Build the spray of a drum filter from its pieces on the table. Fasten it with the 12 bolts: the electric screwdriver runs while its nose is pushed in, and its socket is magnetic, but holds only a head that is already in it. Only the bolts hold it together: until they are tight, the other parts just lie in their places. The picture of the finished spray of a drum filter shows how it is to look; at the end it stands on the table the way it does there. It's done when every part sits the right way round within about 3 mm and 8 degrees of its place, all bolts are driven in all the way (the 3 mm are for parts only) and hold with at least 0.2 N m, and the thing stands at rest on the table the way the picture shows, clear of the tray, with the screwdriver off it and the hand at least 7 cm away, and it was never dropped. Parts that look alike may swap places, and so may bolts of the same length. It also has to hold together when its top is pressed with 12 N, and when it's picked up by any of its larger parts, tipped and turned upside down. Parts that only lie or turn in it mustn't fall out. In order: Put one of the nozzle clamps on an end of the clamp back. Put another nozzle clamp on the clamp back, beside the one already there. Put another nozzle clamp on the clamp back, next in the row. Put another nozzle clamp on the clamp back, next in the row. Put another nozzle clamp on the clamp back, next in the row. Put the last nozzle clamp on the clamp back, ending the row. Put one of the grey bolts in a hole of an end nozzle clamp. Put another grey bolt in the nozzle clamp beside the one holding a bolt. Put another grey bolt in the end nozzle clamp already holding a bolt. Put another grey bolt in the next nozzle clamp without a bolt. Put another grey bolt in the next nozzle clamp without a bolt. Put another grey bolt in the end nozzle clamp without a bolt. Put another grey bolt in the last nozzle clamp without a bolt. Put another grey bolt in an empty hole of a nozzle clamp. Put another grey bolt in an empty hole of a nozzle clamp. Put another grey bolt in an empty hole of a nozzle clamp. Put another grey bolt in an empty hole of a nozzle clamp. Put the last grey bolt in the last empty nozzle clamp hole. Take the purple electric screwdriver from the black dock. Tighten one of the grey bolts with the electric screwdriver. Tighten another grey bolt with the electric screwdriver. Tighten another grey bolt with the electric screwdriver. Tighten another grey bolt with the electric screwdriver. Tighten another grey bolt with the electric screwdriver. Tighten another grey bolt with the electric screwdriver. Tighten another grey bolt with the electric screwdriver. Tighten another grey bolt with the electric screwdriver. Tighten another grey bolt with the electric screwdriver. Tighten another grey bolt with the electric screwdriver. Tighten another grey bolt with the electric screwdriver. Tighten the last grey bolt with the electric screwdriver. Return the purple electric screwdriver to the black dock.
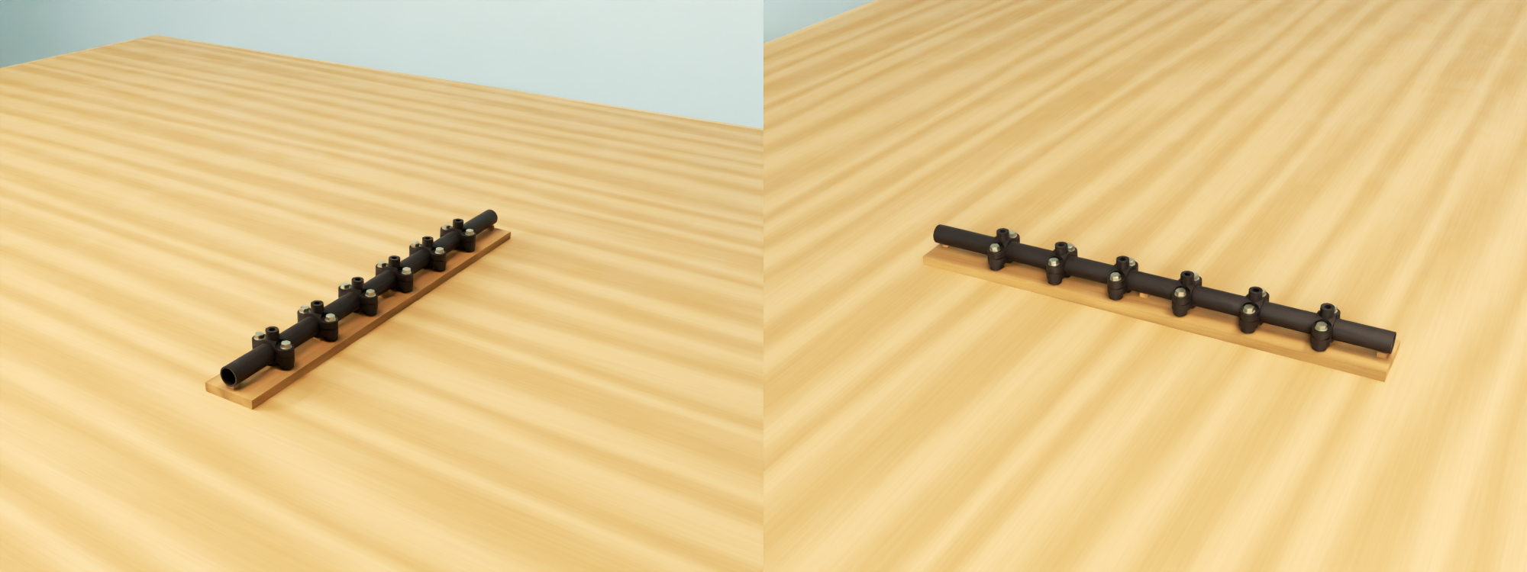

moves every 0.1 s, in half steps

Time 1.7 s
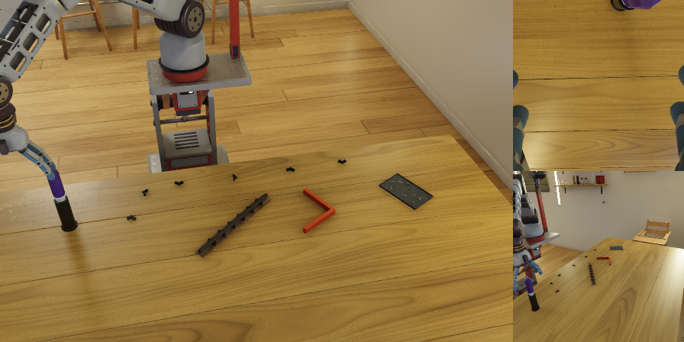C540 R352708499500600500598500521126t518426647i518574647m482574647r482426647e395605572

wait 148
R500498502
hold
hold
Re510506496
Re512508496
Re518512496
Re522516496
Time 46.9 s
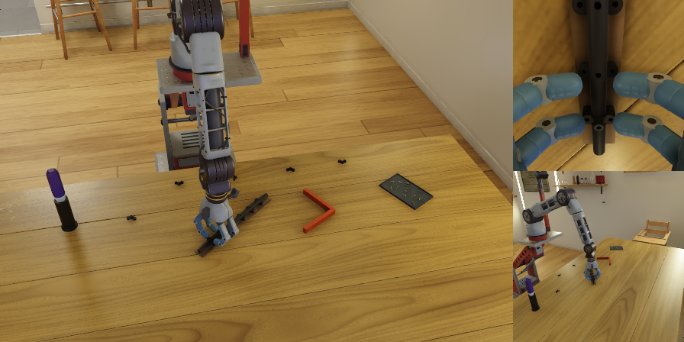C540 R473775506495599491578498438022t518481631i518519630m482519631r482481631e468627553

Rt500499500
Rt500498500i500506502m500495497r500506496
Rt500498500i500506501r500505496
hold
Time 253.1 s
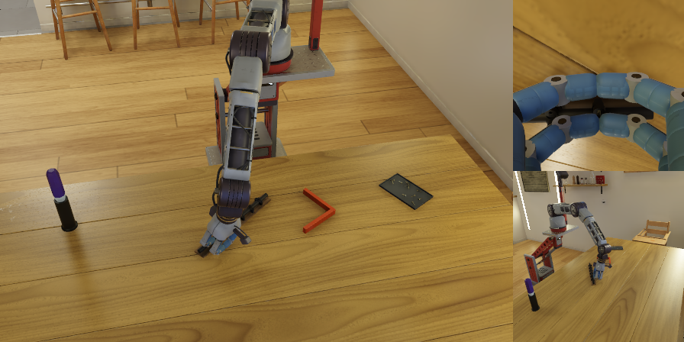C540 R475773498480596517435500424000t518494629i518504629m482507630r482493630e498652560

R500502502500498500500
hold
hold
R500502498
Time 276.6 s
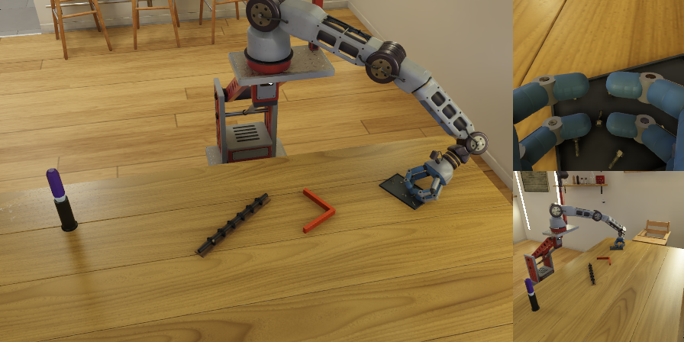C540 R627773554424552461457505590012t518486631i518514631m482514630r482486630e604689615

hold
hold
hold
hold
Rm500501502
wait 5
R496502496
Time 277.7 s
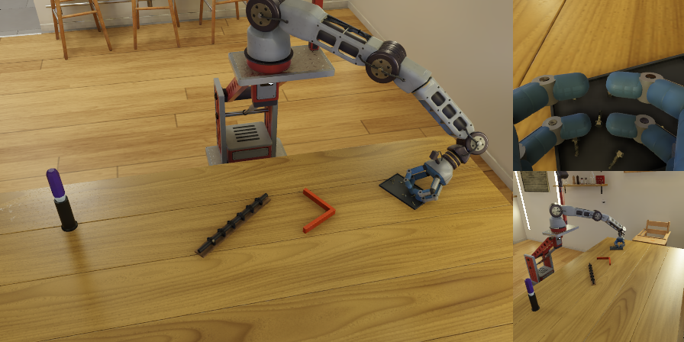C540 R627773554424553461457505590012t518486631i518514631m482514630r482486630e605689615

R494500496m500502502
R494502496
hold
R498504498
hold
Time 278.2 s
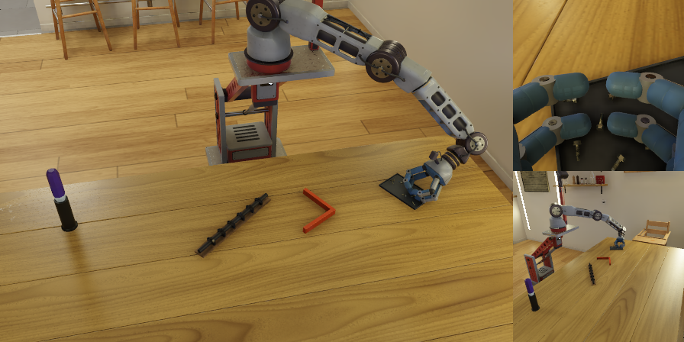C540 R626773553424552461458506590012t518486631i518514631m482515631r482486630e604688615

hold
hold
Rm500500501
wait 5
R498506498
R498508498t500501500i500499500m500498500r500501500
Rt500505500i500495500m500495500r500505500
hold
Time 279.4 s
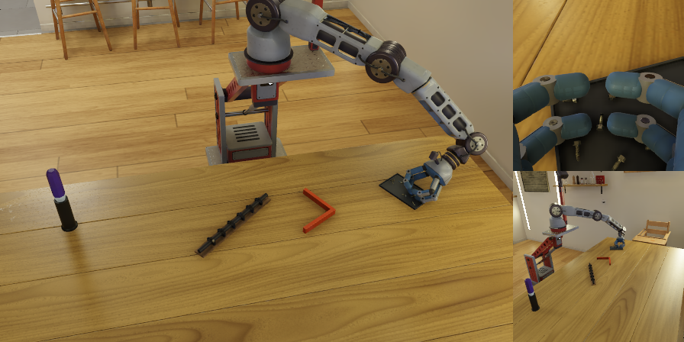C540 R626773553424553461457505590009t518487631i518513631m482514631r482487630e604688615

R498508498t500504500i500495500m500495500r500505500
Rt500504500i500495500m500495500r500505500
Ri500495500r500505500
Rt500504500m500495500r500505500
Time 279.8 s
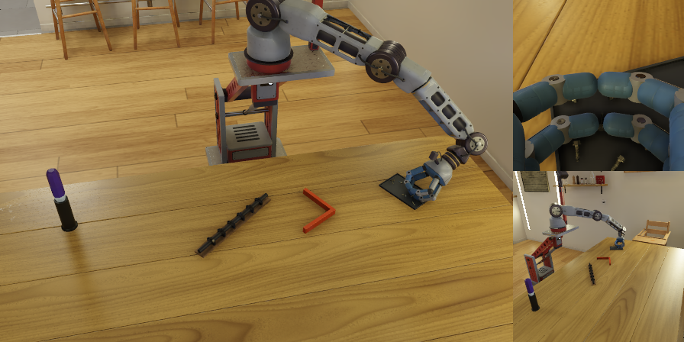C540 R626773553424553461457505590000t518493631i518507631m482511630r482492631e604688615

Rt500500499i500498499m500499500r500502499
Rt500501498i500495497m500496498r500504497
Rt500503496i500492494m500492496r500507495
Rt500504497r500507495
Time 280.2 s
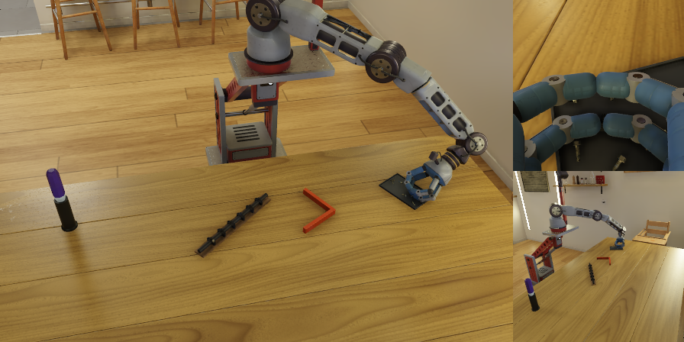C540 R626773553424553461457505590000t518493630i518505630m482511629r482494630e604688615

hold
hold
hold
hold
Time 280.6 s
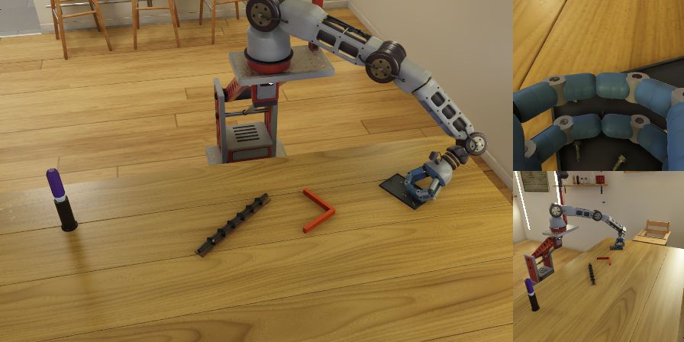C540 R626773553424553461457506590000t518493629i518505630m482509629r482495629e604688615

hold
R498504500
R498502500
R498500498
hold
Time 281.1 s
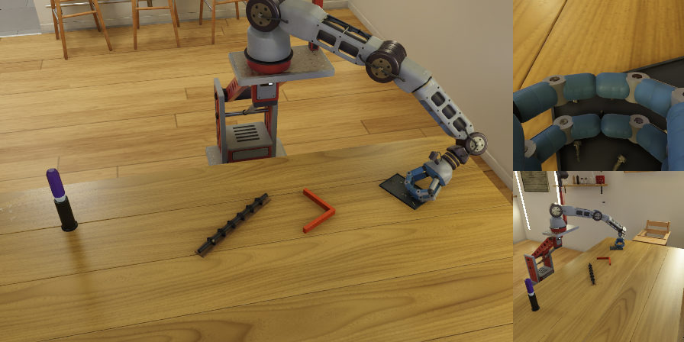C540 R626773553424553461458506590000t518493629i518505630m482509629r482494629e604688615

R498498500
hold
hold
hold
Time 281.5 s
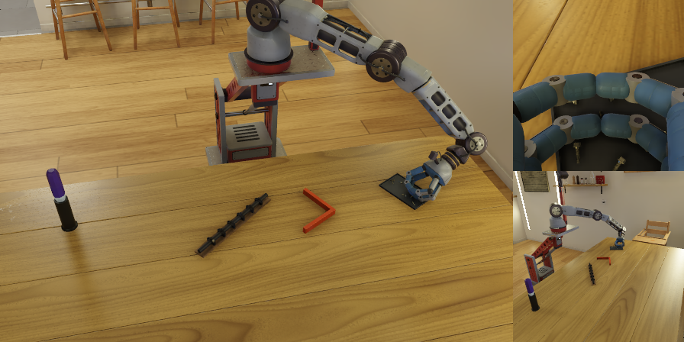C540 R626772553424552461458506590000t518493629i518505630m482509629r482495629e605687615

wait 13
Ri500495497m500495497r500505497
R500500500504498502500t500502499i500496497m500496498r500504498
R500502500508494504500i500497498m500497499r500503498
R500502502508494504500t500501499m500498499r500503499
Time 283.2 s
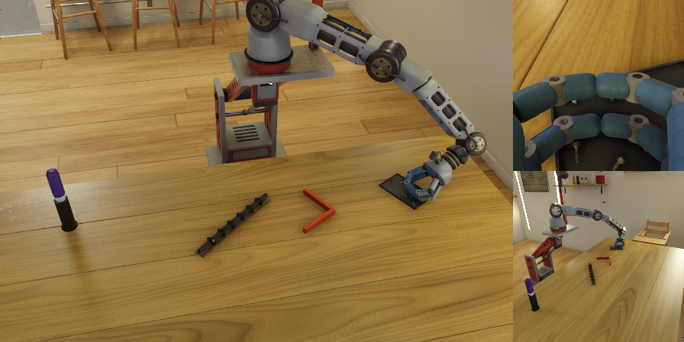C540 R626773553424552461456503590000t518493630i518505630m482509629r482494629e604688615

R500504502i500497498r500502499
Rt500501500i500498499
R500506500m500499499
R500508500
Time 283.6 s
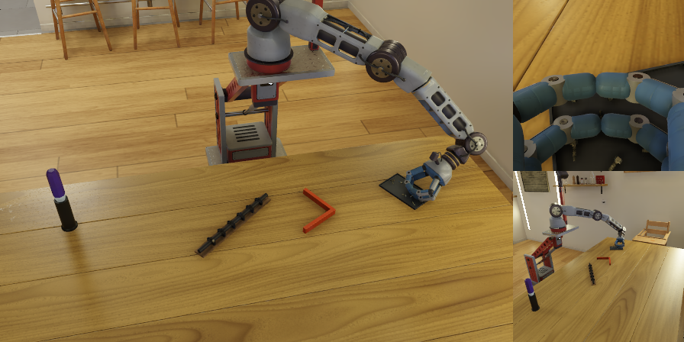C540 R626773553424552461455501589000t518492630i518505630m482509629r482494629e605688615

Rr500501500
Rm500498500
Rr500501500
Ri500498499
R500504500
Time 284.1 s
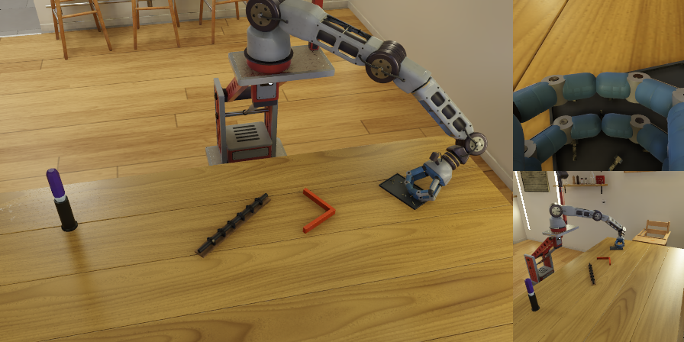C540 R626773553424552461455501589000t518492630i518505630m482510629r482494629e604688615

R500502500
R500500502
R500498502r500502499
hold
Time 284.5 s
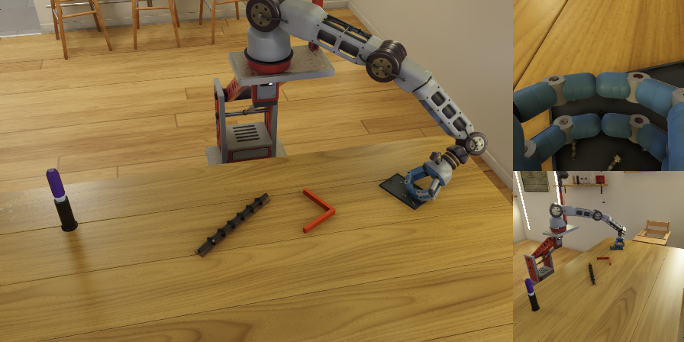C540 R626773554424552461455501589000t518492630i518505630m482509630r482494630e605688615

R500498500r500502499
Rm500498499
hold
hold
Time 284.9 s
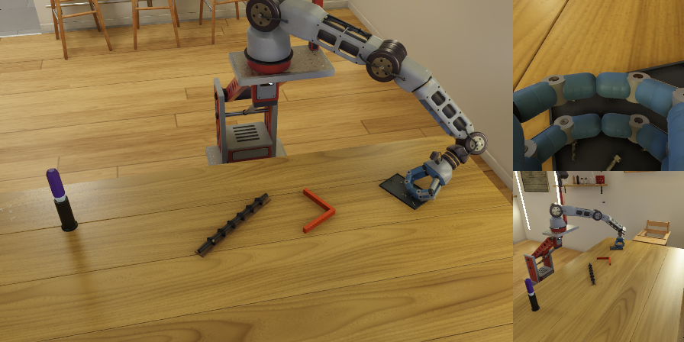C540 R626772554424552461455501589000t518492630i518505630m482509630r482495630e605687615

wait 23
R498498500t500503498i500495497m500496498r500503498
R498494498t500507496i500490494m500491495r500509495
R496490498500502498500t500511493i500484489m500485490r500515490
R490488498498504498500t500511493i500484488m500484489r500516489
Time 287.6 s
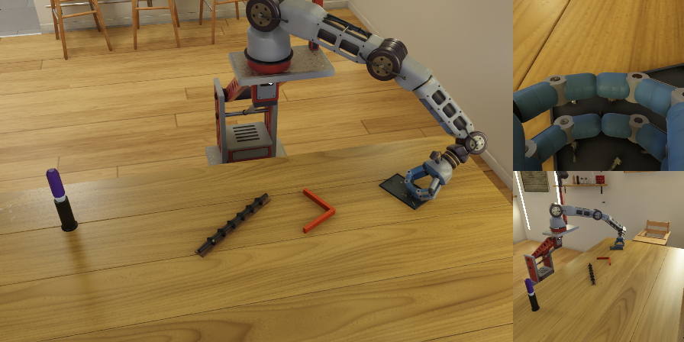C540 R626772553424553461455501589000t518494630i518505630m482509630r482495630e605685614

R482484496496508498500
R472484493494512498500i500484489
R464484491490516496500
R460488491490518494500
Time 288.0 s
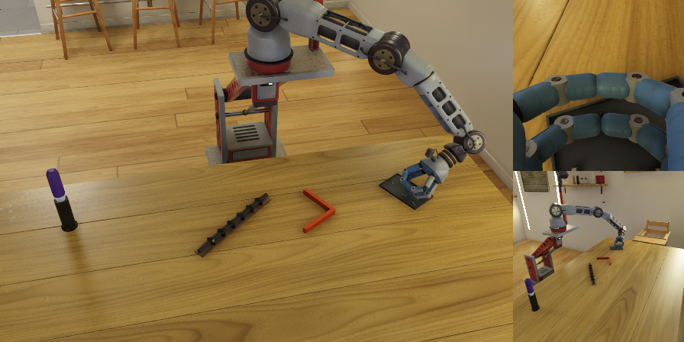C540 R620769552423552465462506592000t518494629i518504629m482509630r482495629e605678611

R458492491490518494500
R458494491490518494500
R460494491488518494500
R462494491488520494500
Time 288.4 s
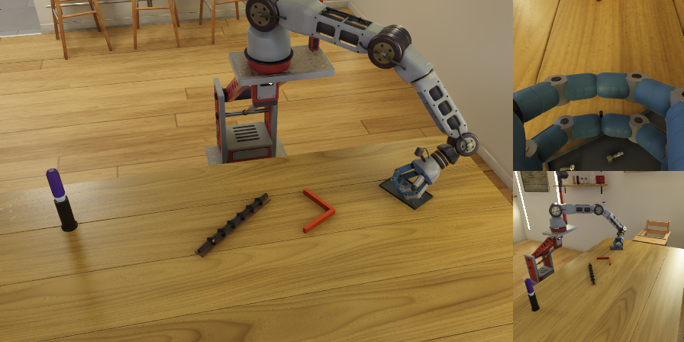C540 R612767551421554471474514596000t518494629i518504629m482509630r482495629e602671607

R464496493488520494500
R464496493490518494500
R464496491488518494500
R464496491488518494500
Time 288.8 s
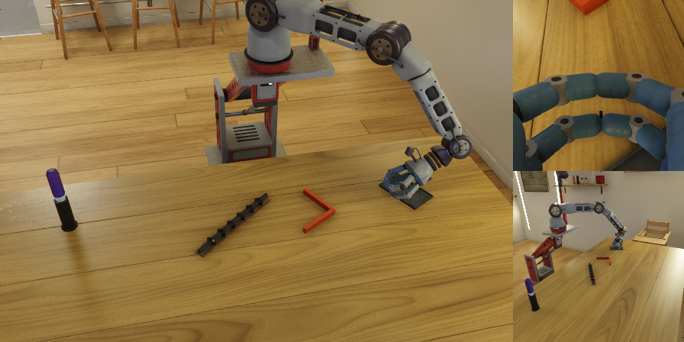C540 R605766549420555476487523597000t518494629i518504629m482509630r482495629e600666603

R464498491488518496500
R466496491490518496500
R468498491488518496500
R466498491488518494500
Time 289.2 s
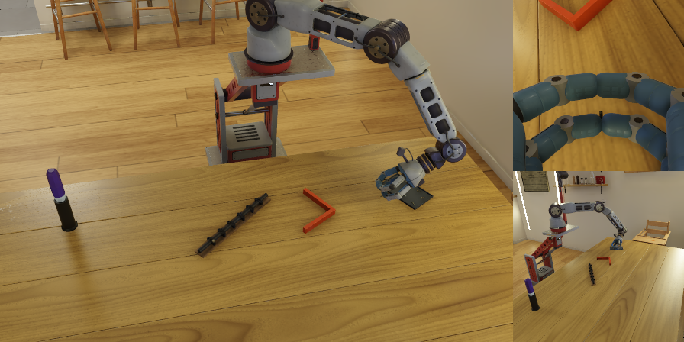C540 R598766548419556482501531595000t518494629i518504629m482509630r482495629e597663599

R468498491488518494500
R468496491488518494500
R468496493488518496500
R468496495488518496500
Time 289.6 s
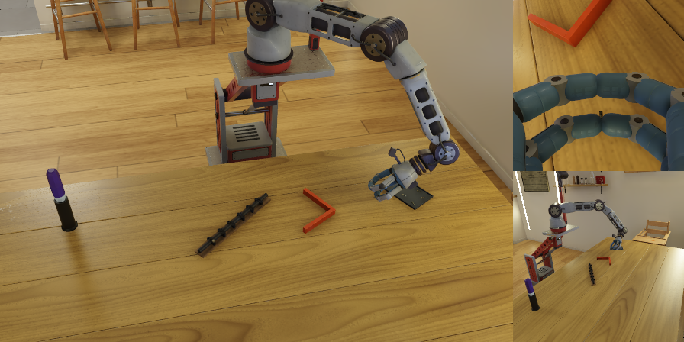C540 R591765547419558488514539591000t518494629i518504629m482509630r482495629e594659595

R468498493488518496500
R468498491488518496500
R470498493488518496500
R470498493488520496500
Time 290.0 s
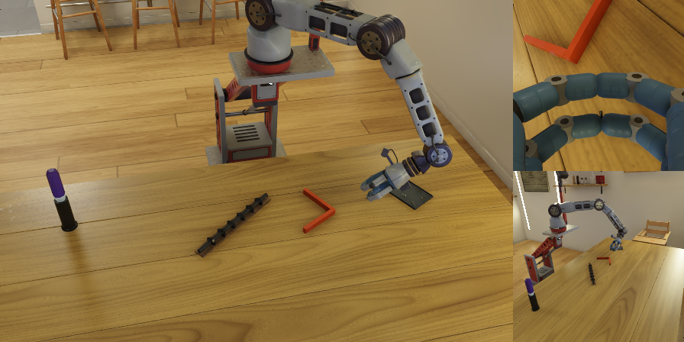C540 R585765545420559493526546585000t518494629i518504629m482509630r482495629e590656592

R472500495488520496500
R472500493488518496500
R470500491488518496500
R470500491488518496500
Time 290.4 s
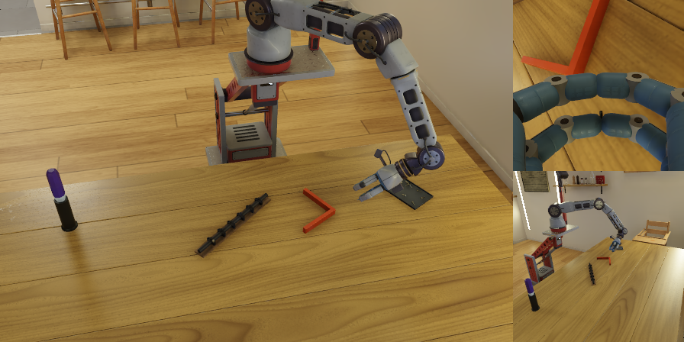C540 R579765544421561498538551577000t518494629i518504629m482509630r482495629e587654588

R470500493488518496500
R470498493488518498500
R472498493488518498500
R474500492488518496500
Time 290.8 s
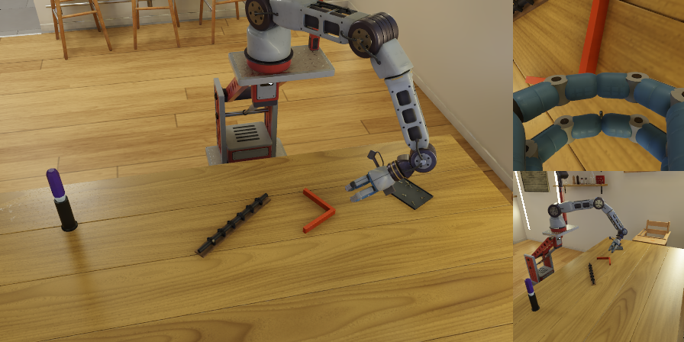C540 R573765543422563503549557567000t518494629i518504629m482509630r482495629e583652585

R474498494488518496500
R472498493488520498500
R472498493488520498500
R474500494488518498500
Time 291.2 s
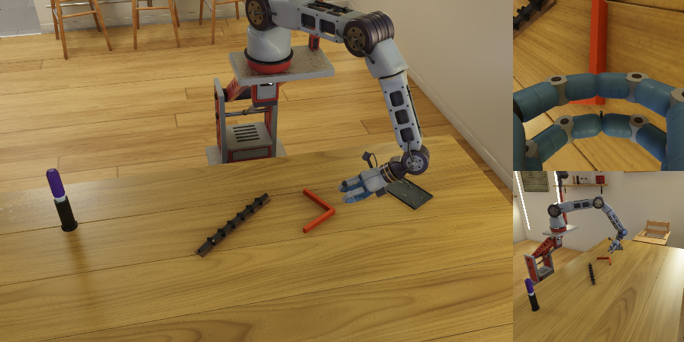C540 R568765542425565508558561554000t518494629i518504629m482509630r482495629e579650582

R474500494488518498500
R474500494488518498500
R474500494488518498500
R474500494488518498500
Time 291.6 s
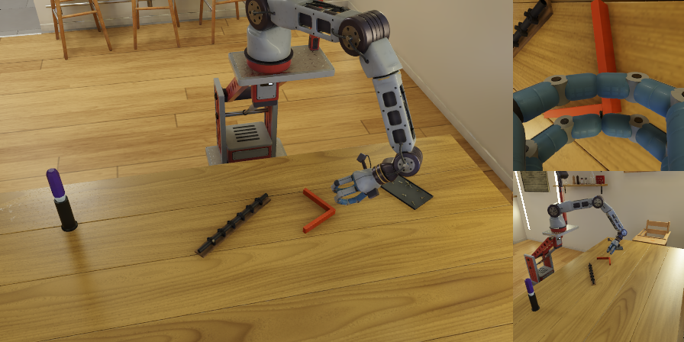C540 R563765541427567511565564541000t518494629i518504629m482509630r482495629e575648580

R474500492488518498500
R474500492488520498500
R474500492490520498500
R476502494490518498500
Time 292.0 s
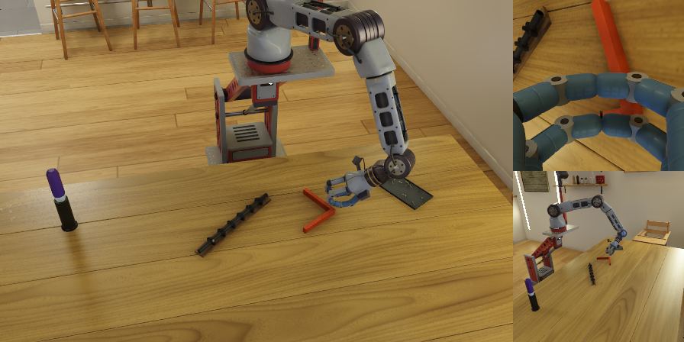C540 R558765539430569516571565527000t518494629i518504629m482509630r482495629e570646577

R476502494488518498500
R476502492488518500500
R476500490488520500500
R476500492488520500500
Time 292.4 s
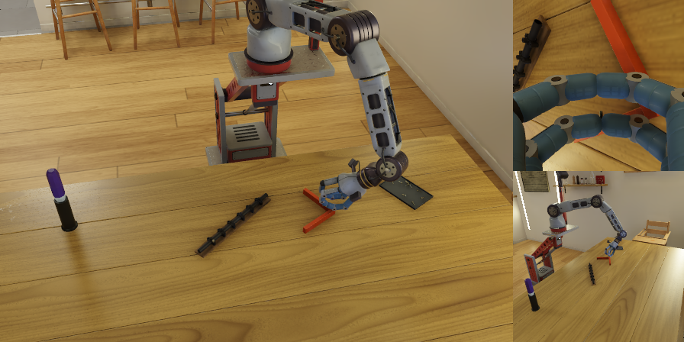C540 R553766538432571519574567512000t518494629i518504629m482509630r482495629e566645574

R476500492488518498500
R476500492488518498500
R476500492488518500500
R476500492488520500500
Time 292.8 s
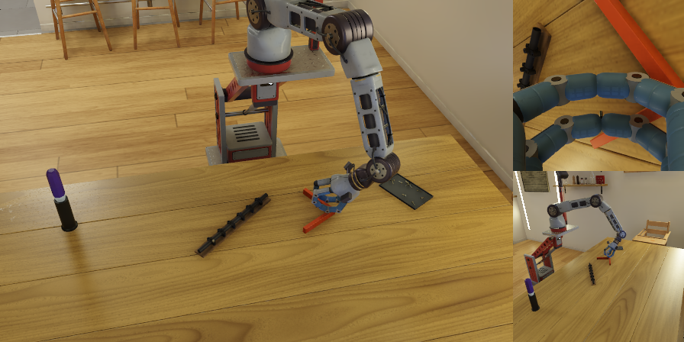C540 R549766536436574522575566497000t518494629i518504629m482509630r482495629e562644572

R476500492490520500500
R474500492490520500500
R476502492488518500500
R476500492488518500500
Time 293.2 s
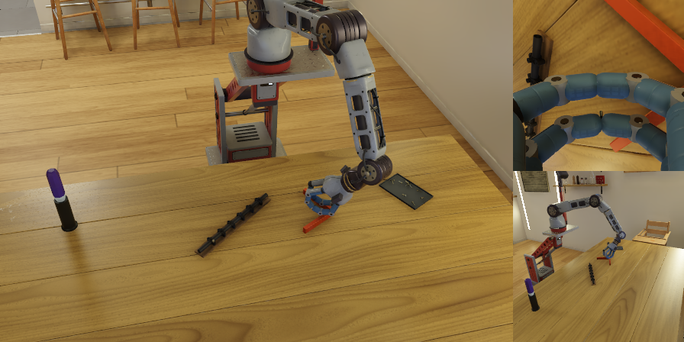C540 R544766534439575524573565481000t518494629i518504629m482509630r482495630e558643570

R476498492488518500500
R478498492490520500500
R476500490488520500500
R476502490488520500500
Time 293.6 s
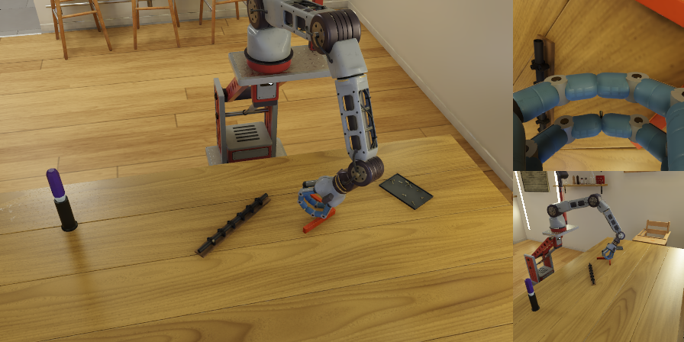C540 R539766532443577527570563467000t518494629i518504629m482509630r482495630e553642569

R476500490488518500500
R478500490490518500500
R478500490490518500500
R476500490490520500500
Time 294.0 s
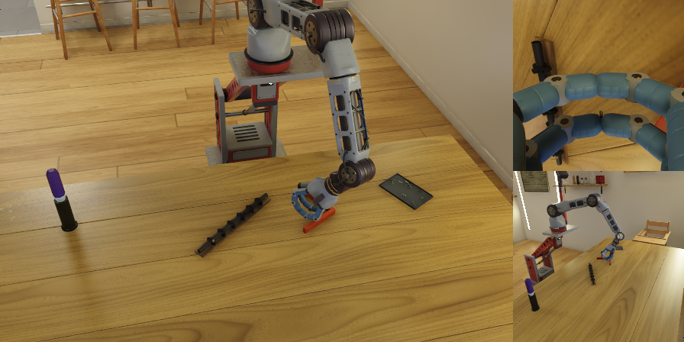C540 R535766530446580528565560453000t518494629i518504629m482509630r482495630e549641567

R476500490488520500500
R478502490488520500500
R478502492490520500500
R476502492490520500500
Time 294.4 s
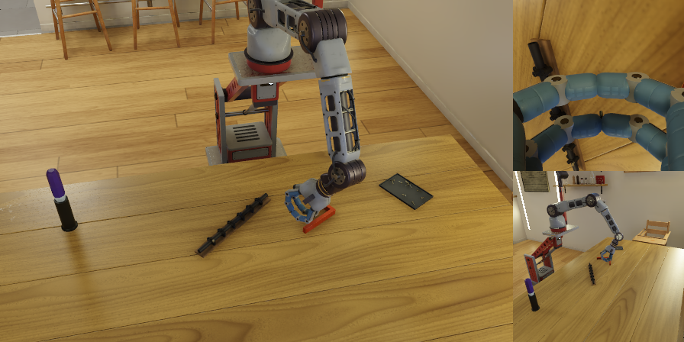C540 R530766528450582529557556440000t518494629i518504629m482509630r482495630e544640566

R478500490490518502500
R476500490490518502500
R476500490490520500500
R476500490488520500500
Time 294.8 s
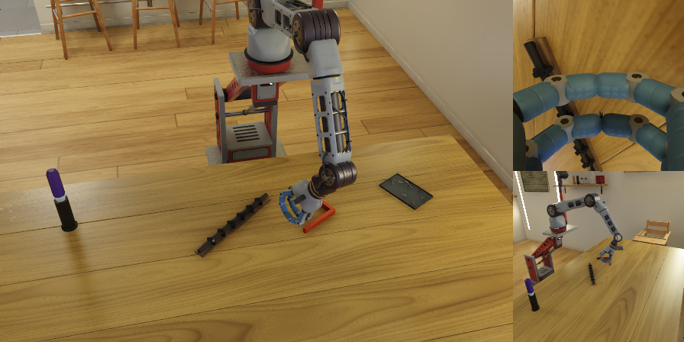C540 R526766526454584530548552429000t518494629i518504629m482509630r482495630e540640564

R476500490488520500500
R476500492490518502500
R476500492490520502500
R478500490490520502500
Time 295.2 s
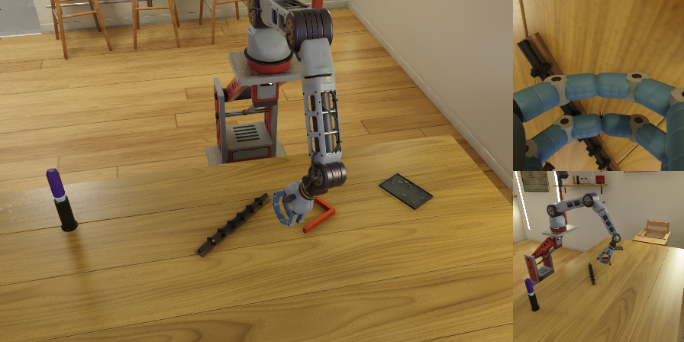C540 R521767524457585529537546420000t518494629i518504629m482509630r482495630e535639564

R480500490490518500500
R488500492494510500500
R494500498498504500500
hold
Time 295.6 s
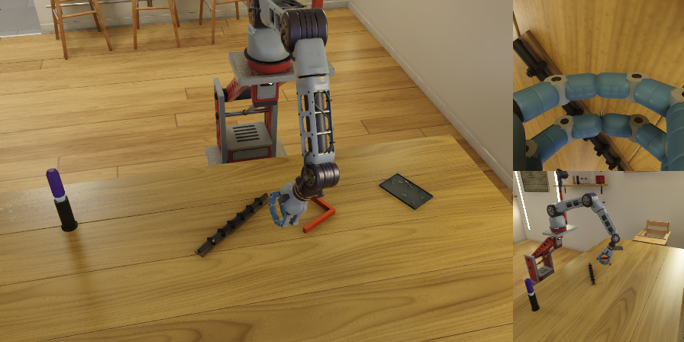C540 R518767523460587529530543415000t518494629i518504629m482509630r482495630e533639563

hold
hold
R500500498
R492500496496506500500
R484502492492514500500
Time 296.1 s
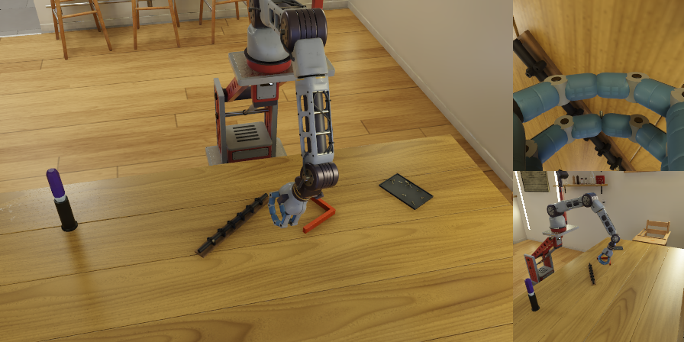C540 R517767522460587529528541413000t518494629i518504629m482509630r482495630e532639563

R476502490490520502500
R474502490490520502500
R474500490490520502500
R476500490490520500500
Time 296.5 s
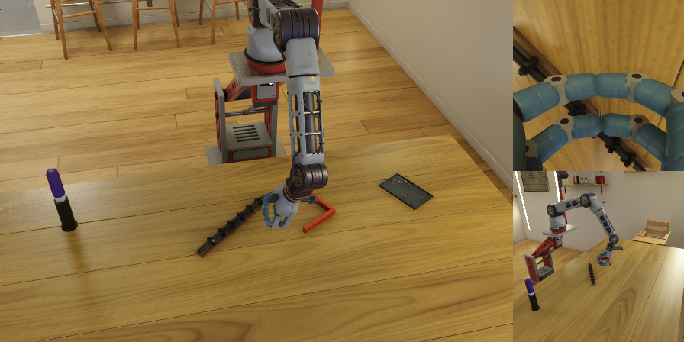C540 R513767520463589528515535408000t518494629i518504629m482509630r482495630e528638562

R476502488490520500500
R474502490490520500500
R476502490492520502500
R476500490492520502500
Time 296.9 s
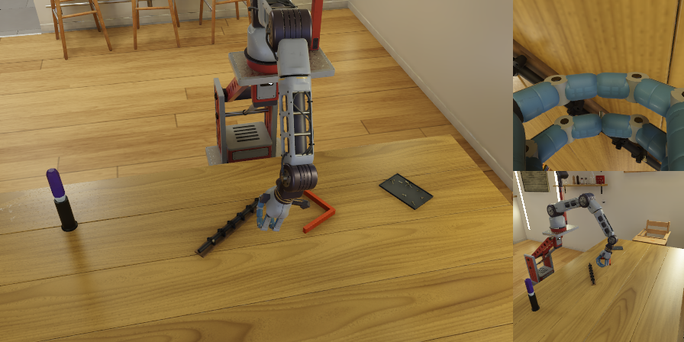C540 R508767518467590527501530404000t518494629i518504629m482509630r482495630e523638562

R476500490490520502500
R474498490490520502500
R474498490490520502500
R474500488490520500500
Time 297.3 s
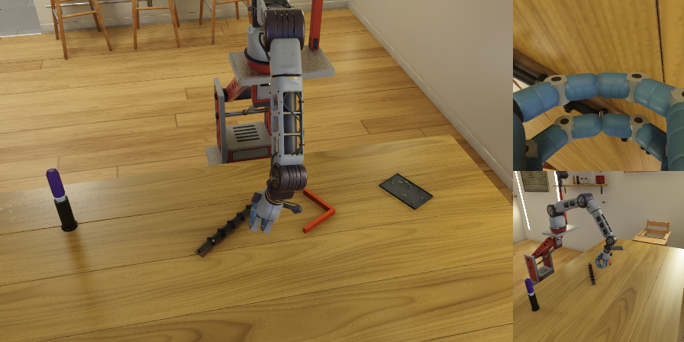C540 R503767515470592526487523403000t518494629i518504629m482509630r482495630e519638562

R476500490490520500500
R474500490492520502500
R474498490492520502500
R476498490490520502500
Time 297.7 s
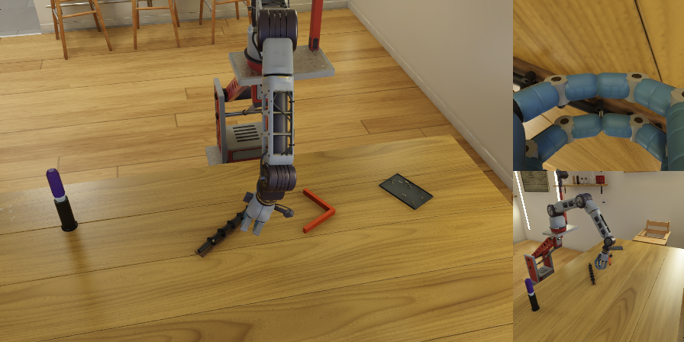C540 R498767513473593524474517405000t518494629i518504629m482509630r482495630e515638561

R476498490490520500500
R476500488490520500500
R474502488492520502500
R474502490492520502500
